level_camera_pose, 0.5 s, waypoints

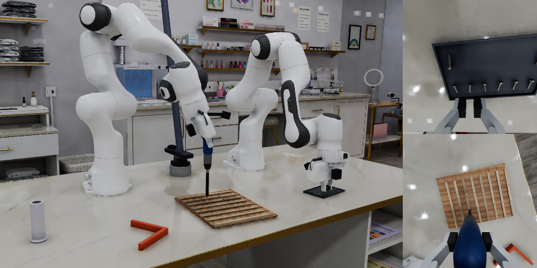R 26 275 1396, 34 94 9, 24 1 -97, 34. L 491 474 1536, 0 100 0, 82 0 57, 10. Camera 509, 0 17 98, 100 -1 0
R506569599534594509524501403034 L623619634500600500582500557010

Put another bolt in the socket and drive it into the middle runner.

R506570599534594509524501403000 L622622635500600500580500559013
